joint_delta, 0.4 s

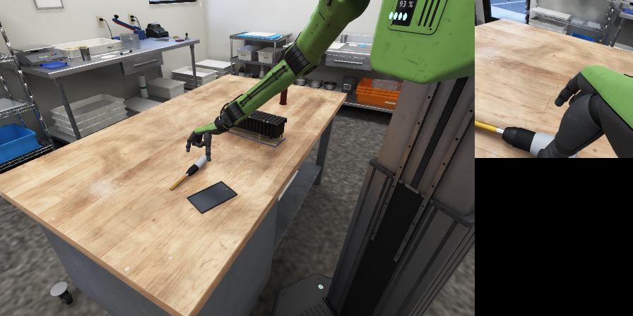R joints -24 47 63 -3 95, 323 -573 70, 38 16 -91, 59 -80 10, 60, tips 15 -6 124, 15 93 125, 6 44 75, -10 40 66. Torso joints 868. Base. Camera 531 289 606, -34 -77 -54, -92 40 0

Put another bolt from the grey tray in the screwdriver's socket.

R450533621319643482t500509500i501481483m500500500r500500499 B500500500
